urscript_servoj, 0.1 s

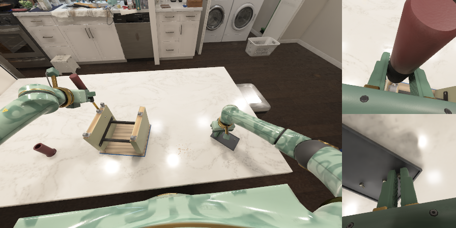R joints 35 43 -55 80 78 -87 -123, 434 -320 22, 0 0 -100, 3 100 0, 7. L joints 39 60 -41 111 53 -62 56, 565 322 295, 78 -11 -62, -14 -99 0, 29. Torso joints 411. Base. Camera 116 -8 680, 61 -6 -79, -11 -99 0
servoj([0.6176, 0.7426, -0.9676, 1.3939, 1.3544, -1.5243, -2.1456]) # right
rq_move(240) # right
servoj([0.6784, 1.0476, -0.7157, 1.9385, 0.9316, -1.0813, 0.9727]) # left
rq_move(187) # left
set_torso([0.411])
set_base([0.000, 0.000, 0.0000])

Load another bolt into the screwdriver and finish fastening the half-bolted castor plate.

servoj([0.5898, 0.7923, -0.9469, 1.4539, 1.3691, -1.5344, -1.9620]) # right
rq_move(238) # right
servoj([0.6752, 1.0429, -0.7196, 1.9301, 0.9286, -1.0760, 0.9684]) # left
rq_move(255) # left
